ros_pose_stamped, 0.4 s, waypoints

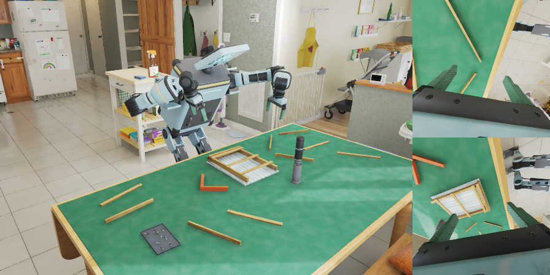R 441 -304 283, 6 34 -94, -98 18 0, 110. L 472 269 185, -23 10 -97, -97 2 23, 104. Base. Camera 1703 -1288 804, -72 59 -37, 63 77 0
right_pose: {position: {x: 0.4411, y: -0.3041, z: 0.2832}, orientation: {x: -0.632, y: 0.755, z: 0.112, w: 0.133}}
right_gripper: {position: 0.1100}
left_pose: {position: {x: 0.4719, y: 0.2694, z: 0.1851}, orientation: {x: 0.689, y: -0.714, z: -0.114, w: 0.048}}
left_gripper: {position: 0.1040}
base: {forward: 0.0000, left: 0.0000, turn_left: 0.000}

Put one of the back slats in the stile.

right_pose: {position: {x: 0.4411, y: -0.3040, z: 0.2832}, orientation: {x: -0.632, y: 0.755, z: 0.112, w: 0.133}}
left_pose: {position: {x: 0.4858, y: 0.3494, z: 0.1477}, orientation: {x: 0.847, y: -0.506, z: -0.161, w: 0.020}}
